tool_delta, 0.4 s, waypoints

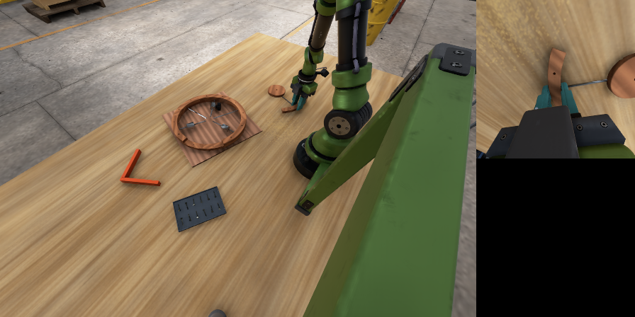R 271 515 634, 2 100 1, -55 1 84, 23. Camera 534, 0 83 55, 100 0 0

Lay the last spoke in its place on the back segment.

R504501438500500501477
